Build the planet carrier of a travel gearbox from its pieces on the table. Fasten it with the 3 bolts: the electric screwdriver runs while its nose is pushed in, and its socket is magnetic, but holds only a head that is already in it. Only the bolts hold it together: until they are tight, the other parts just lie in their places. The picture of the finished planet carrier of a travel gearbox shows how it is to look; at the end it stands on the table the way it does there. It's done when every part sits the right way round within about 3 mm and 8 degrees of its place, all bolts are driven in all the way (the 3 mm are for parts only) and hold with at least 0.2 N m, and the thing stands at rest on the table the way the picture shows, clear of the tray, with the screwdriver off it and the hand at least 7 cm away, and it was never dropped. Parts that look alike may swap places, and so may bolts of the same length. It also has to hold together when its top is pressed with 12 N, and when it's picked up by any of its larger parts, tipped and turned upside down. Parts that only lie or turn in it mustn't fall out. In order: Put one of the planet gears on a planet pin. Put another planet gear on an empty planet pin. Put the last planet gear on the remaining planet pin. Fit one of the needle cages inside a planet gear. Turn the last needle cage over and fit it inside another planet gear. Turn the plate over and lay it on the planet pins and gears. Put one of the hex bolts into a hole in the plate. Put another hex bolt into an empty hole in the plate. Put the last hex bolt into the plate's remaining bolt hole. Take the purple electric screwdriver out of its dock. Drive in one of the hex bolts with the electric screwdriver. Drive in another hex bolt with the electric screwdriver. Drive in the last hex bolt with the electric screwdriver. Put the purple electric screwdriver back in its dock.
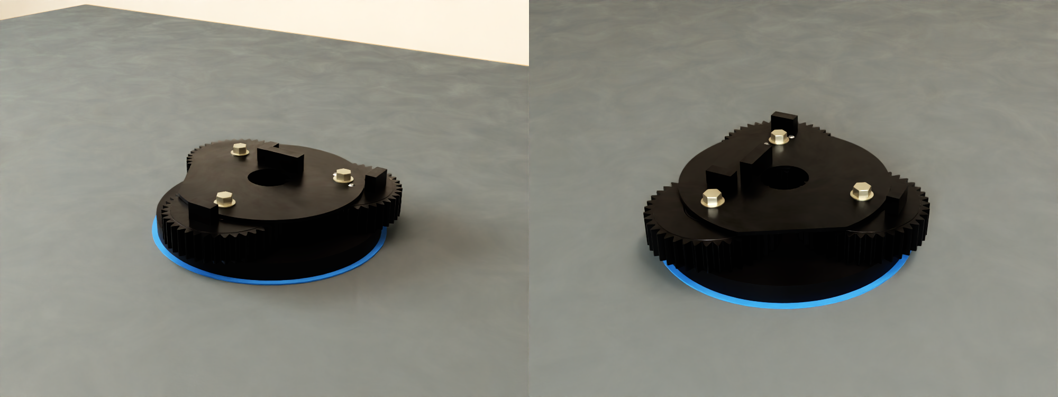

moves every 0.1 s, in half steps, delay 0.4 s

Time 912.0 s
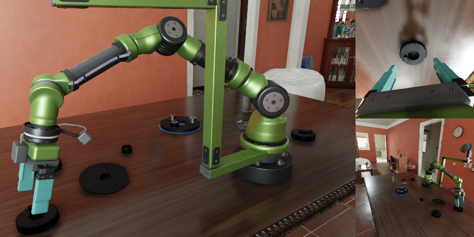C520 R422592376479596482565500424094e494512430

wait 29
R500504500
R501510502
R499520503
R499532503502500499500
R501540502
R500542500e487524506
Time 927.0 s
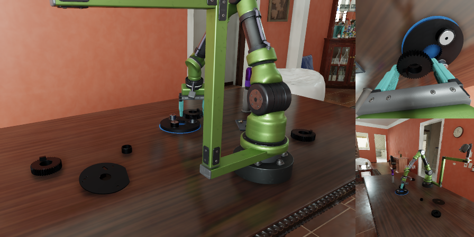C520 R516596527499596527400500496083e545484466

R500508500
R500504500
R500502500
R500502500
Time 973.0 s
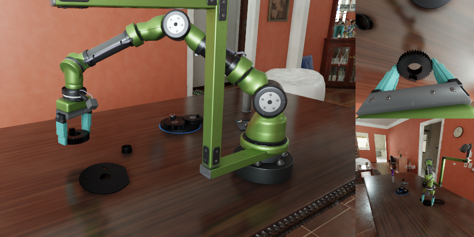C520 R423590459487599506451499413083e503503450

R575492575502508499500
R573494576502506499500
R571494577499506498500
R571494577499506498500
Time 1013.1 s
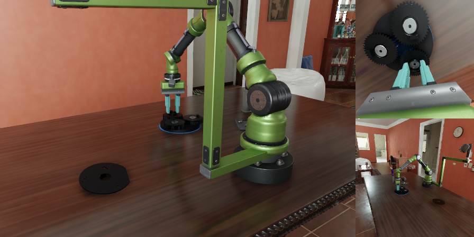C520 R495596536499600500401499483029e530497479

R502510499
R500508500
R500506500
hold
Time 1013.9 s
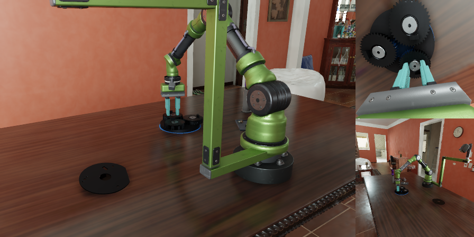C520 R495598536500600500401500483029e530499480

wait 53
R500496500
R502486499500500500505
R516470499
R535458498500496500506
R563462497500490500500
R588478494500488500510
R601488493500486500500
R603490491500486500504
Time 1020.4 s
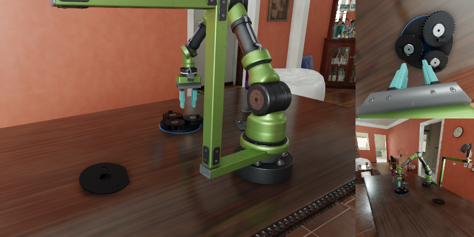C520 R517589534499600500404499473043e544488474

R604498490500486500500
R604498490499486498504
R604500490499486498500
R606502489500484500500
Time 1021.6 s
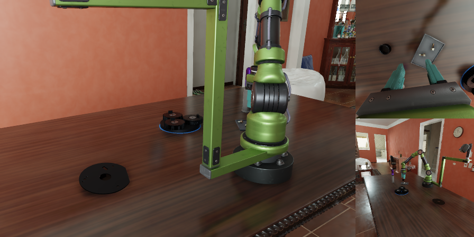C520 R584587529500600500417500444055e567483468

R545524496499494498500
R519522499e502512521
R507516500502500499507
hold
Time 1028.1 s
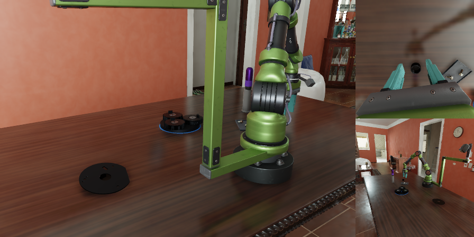C520 R612594526500600500426500433057e577489475

R498508504482488476500
R496508505481490475497
R494508506478490474500
R496506508479488473493
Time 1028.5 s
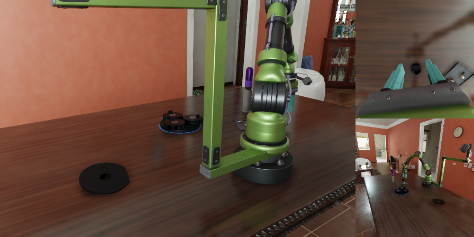C520 R611595527510599493429502430057e573491479

R497504507481488475500
R496504508481490475500
R494504506481490475500
R494504506479488473500
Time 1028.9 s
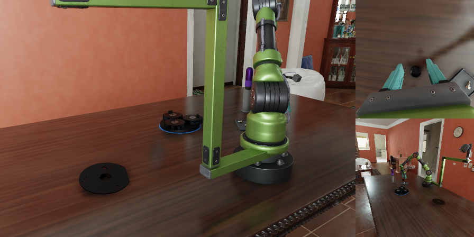C520 R611596528527594481435503424060e566494485

R497504507478488474500
R497504509481490475497
R496502508481490475500
R494506506483490478500
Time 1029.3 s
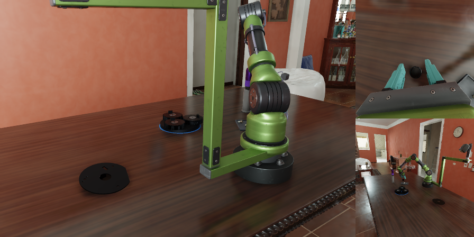C520 R610597529549581470443504418053e555502493

R496518505487492484500
R499524503492496491500
R501522502
R500516500
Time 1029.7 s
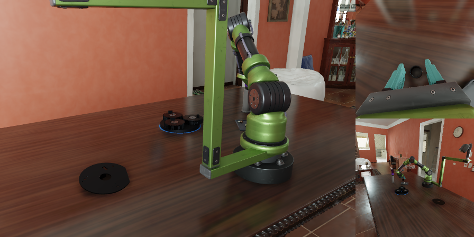C520 R609598531567565463450501413053e547511498

R500508500
hold
R500500500500500500460
R498500501500500500460
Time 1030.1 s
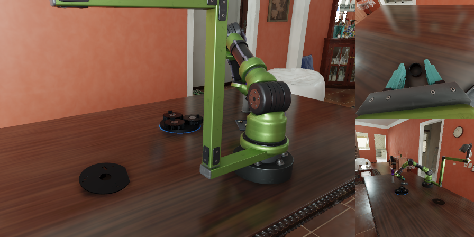C520 R608602532571559462453500412050e545516501

R500500500500500500460
R500500500500500500460
R500500500500500500466
hold
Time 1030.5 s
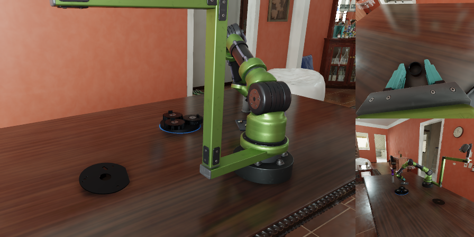C520 R608603532571559462453500412046e545517501

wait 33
R500494500
R500486500
R494474502503500505500
R484460506508500512500
R472460512513500523500
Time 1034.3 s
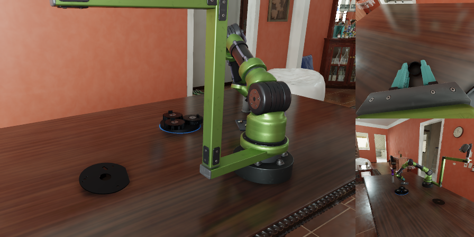C520 R608603532571559462453500412033e545517501

R456470517517500537500
R443480523523500545500
R436488526527500552500
R431492530530500555500
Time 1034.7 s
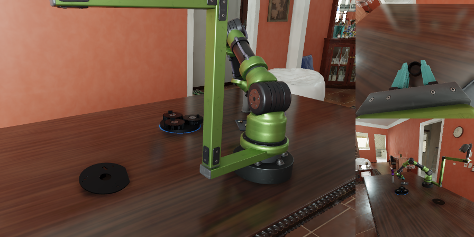C520 R607598532569563464453500412033e546511498

R429496531530500555500
R429500531530500555500
R429502531531500557500
R429506531529500558500
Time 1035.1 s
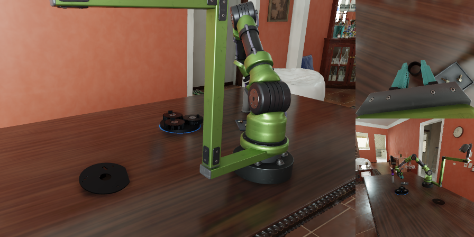C520 R595593537544587476453500412033e553498489

R431510530528500556500
R432514528528500553500
R436518526527500552500e554512502
R448520523525500544500e544520512
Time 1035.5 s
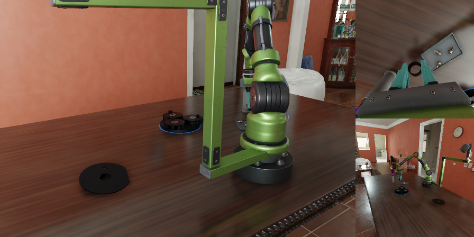C520 R577592545499600500453500411033e567491481

R459522518519500535500e534522515
R472522512511502524500
R486520507506502513500e513516513
R494514502503500505500
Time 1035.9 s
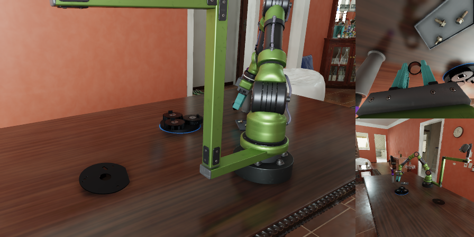C520 R564595550465592518454499411033e576492480

R497508499
hold
hold
hold
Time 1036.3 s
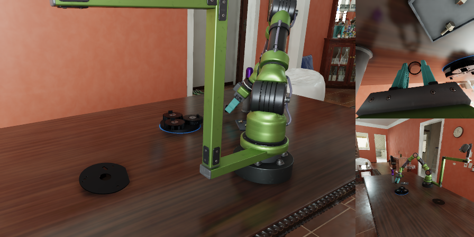C520 R558600553448581527453500412033e581497484

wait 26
R500502500
R500506500e492502506
R500510500499500498500
R498510501
R498510501e491504508
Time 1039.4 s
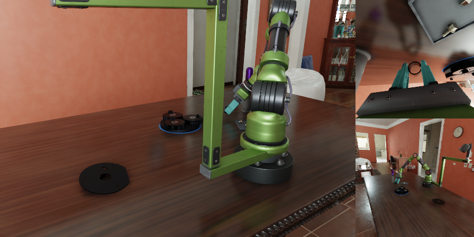C520 R557600553448581527453500411033e581497484

R500508500
R500506500
R500506500
hold
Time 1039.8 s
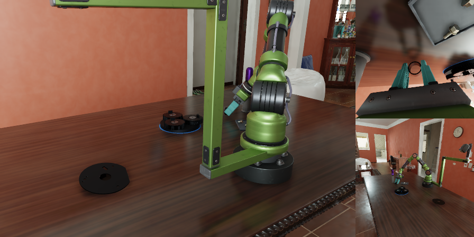C520 R557602553449581527454500411033e580498485

R500502500
hold
hold
hold
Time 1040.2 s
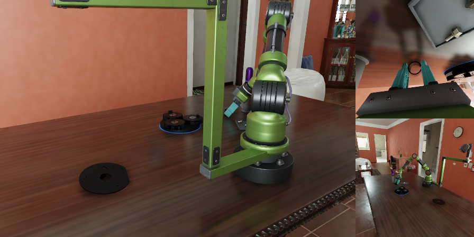C520 R557604553449581527453500411033e579499486

hold
hold
R500502500500500500517
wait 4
R500500500
hold
hold
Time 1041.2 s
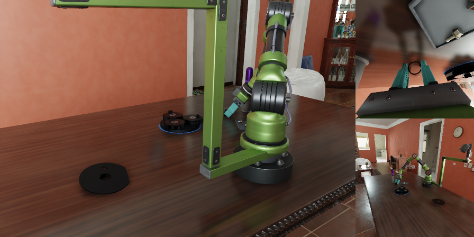C520 R557604553448581527453500411037e579499487

hold
hold
hold
hold
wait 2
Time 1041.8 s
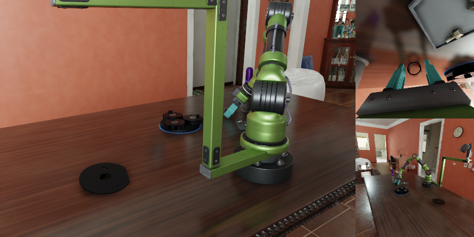C520 R557604553449581527453500411050e579499487

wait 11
R500500500498500497500
R500498500496500491500
R500496500492500484500
R500496500486500476500
R500496500484500470500
R500496500484498470500
R500496500483500468500
R500496500483500468500
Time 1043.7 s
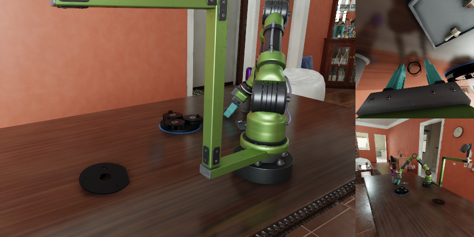C520 R557604553454586524453500412050e575498487

R498496501483500468500
R498496501483500468500
R497498502483500468500
R497498502482500469500
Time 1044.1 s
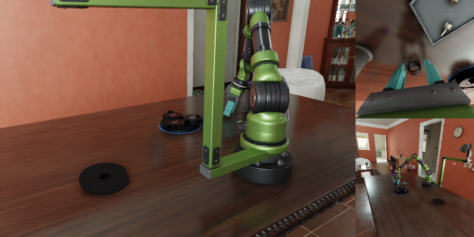C520 R557603553476596513454500411050e561497488

R498500501483500468500
R499500503484498470500
R498502504484498470500
R497502502483500468500
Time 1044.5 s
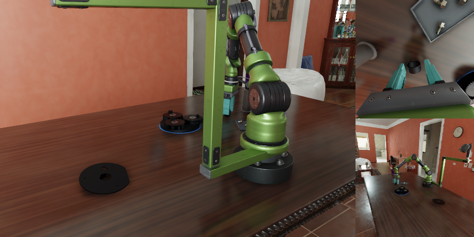C520 R557602553500600500454500411050e548500490

R498502501483500468500
R498502501483500468500
R500504500483500468500
R500504500484500470500
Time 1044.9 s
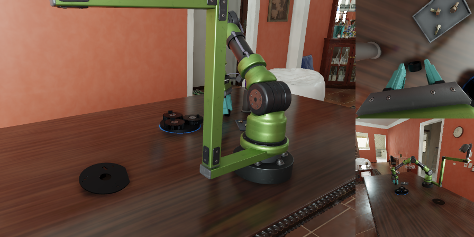C520 R557602554523597488454500411050e538508493

R501504502484500470500
R500504500482500469500
R500504500483498471500
R500504500486498471500
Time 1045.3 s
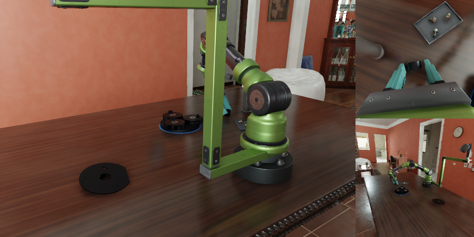C520 R556602554549584475454500411050e529523498

R500502500490500478500
R500502500493500486500
hold
hold
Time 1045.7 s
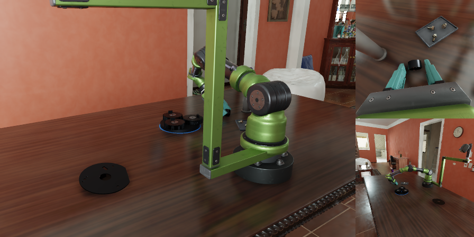C520 R556603554564569467454500411050e526535501

hold
R500500500500500500460
R500500500500500500460
R500500500500500500460
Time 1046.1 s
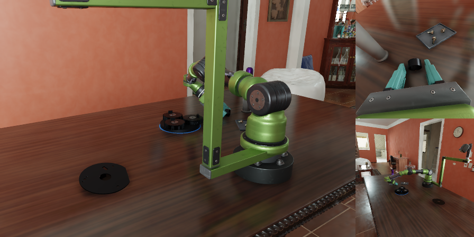C520 R556603554572559463455500411050e525544502

R500500500500500500460
R500500500500500500466
hold
hold
hold
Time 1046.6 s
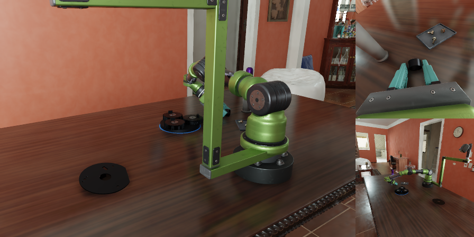C520 R556603554572559463455500411034e525544502

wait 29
R500496500
R499488498
R502480499503500508500
R503478501508500516500
R503484501513502527500
R500496500520500540500
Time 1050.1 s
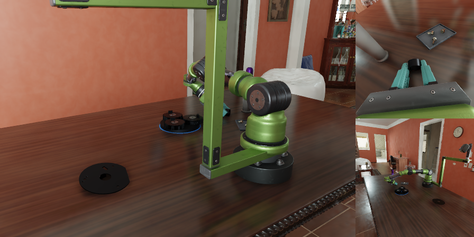C520 R556603554572559463455500411033e525544502

R500504500525500548500
R497506499527500552500e535404469
R498502501527500552500
R498500501527500552500
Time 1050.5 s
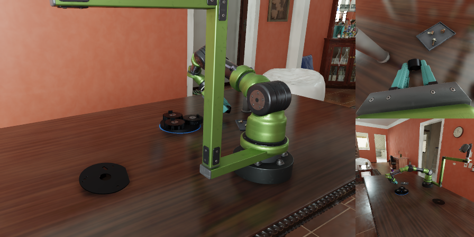C520 R557599554558575470455499411033e527527499

R498500501528500553500
R498498501528500553500
R499496503527500552500
R498496501527500552500
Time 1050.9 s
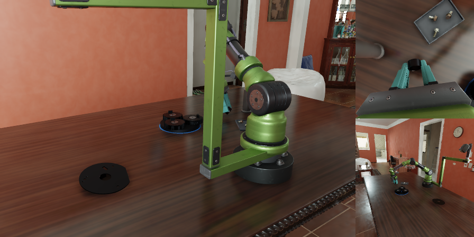C520 R556600554524596487455500411033e538508493

R498496501527500552500
R500494500526500550500
R500494500523500545500
R501496502519500535500
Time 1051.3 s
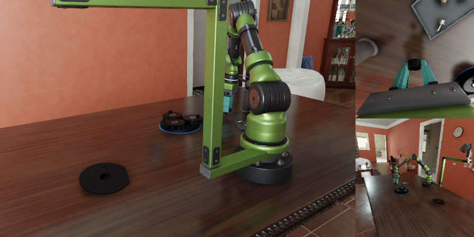C520 R556600554489599506455500411033e551498489

R501502502512500525500
R500510500507500514500
R498512501
R500506500
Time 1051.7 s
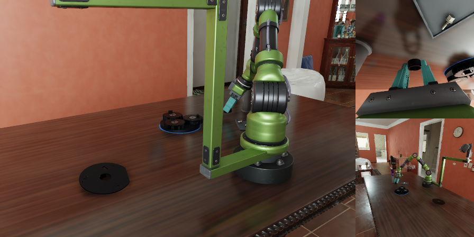C520 R556599554456587523454500411033e571495485

hold
hold
hold
hold
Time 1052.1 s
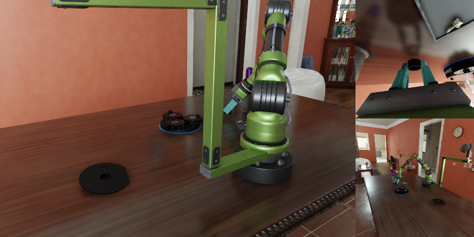C520 R556600554448581527454500411033e578497486

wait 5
R498504501
R497510499501500502500
R497512499
R500512500
R500510500
R500506500
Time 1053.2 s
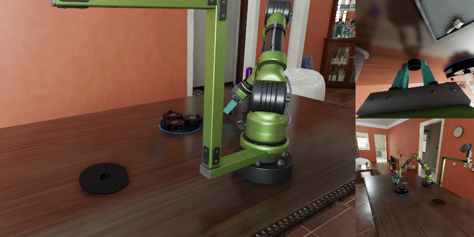C520 R556601554448581527455500411033e578498486

R500504500
R500504500
hold
R500502500
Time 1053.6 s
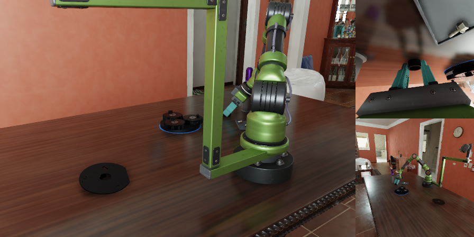C520 R556603554447581527454500411033e579499487

hold
hold
hold
hold
hold
R500502500500500500517
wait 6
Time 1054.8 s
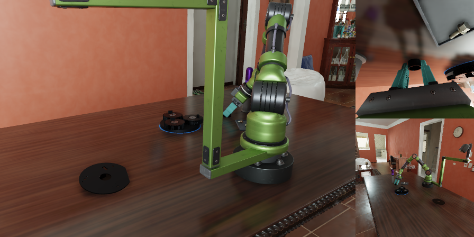C520 R556604554447580527454500411033e579499487

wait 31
R500494500
R502486499500500500504
R502478499497498492500
R504474499494496484500
